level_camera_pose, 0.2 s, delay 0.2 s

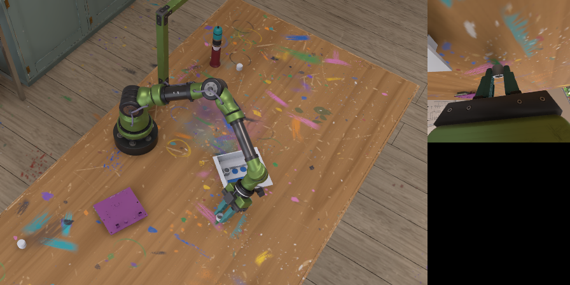R 125 1622 863, -49 82 -30, 53 0 -85, 24. Camera 1657, 5 81 59, 100 -6 0
R531906466451582470553500415024

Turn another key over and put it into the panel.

R532909466441573464553500415038
